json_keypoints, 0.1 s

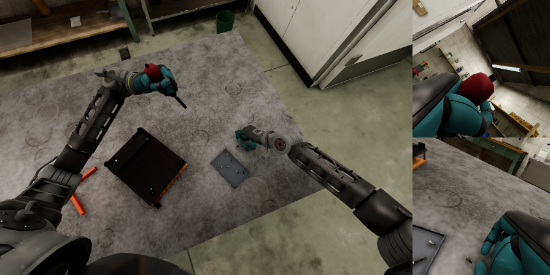R 504 -22 12, -18 16 -97, 53 84 4, 5, tips 18 32 106, 18 62 108, 6 43 74, -10 41 66. L 415 209 372, -52 -83 18, -83 46 -31, 0, tips 35 -62 103, 20 -36 70, 6 -35 70, -9 -31 64. Base. Camera 211 22 737, 33 14 -93, 40 -92 0
{"right": {"points": [526.4, -41.0, 128.2, 497.6, -32.5, 11.4, 511.0, -11.3, 12.3], "thumb": [17.7, 32.5, 106.3], "index": [18.1, 62.0, 108.0], "middle": [6.5, 43.1, 74.3], "ring": [-9.8, 40.5, 65.9]}, "left": {"points": [477.4, 308.8, 350.4, 406.3, 213.3, 368.4, 422.9, 204.1, 374.6], "thumb": [35.2, -62.4, 103.1], "index": [19.8, -36.0, 70.3], "middle": [5.7, -34.9, 69.6], "ring": [-9.2, -31.4, 63.8]}, "base": [0.0, 0.0, 0.000]}

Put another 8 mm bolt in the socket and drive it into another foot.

{"right": {"points": [514.0, -35.5, 119.9, 486.3, -24.1, 3.0, 502.4, -4.7, 3.8], "thumb": [17.8, 32.3, 106.4], "middle": [6.2, 43.5, 73.7], "ring": [-9.8, 40.5, 66.1]}, "left": {"points": [477.5, 309.1, 351.8, 406.3, 213.5, 369.1, 422.9, 204.3, 375.3], "thumb": [34.7, -63.8, 102.7], "index": [21.6, -45.8, 55.6], "middle": [5.9, -43.9, 58.6], "ring": [-9.5, -42.0, 54.9]}, "base": [-0.1, 0.0, 0.000]}
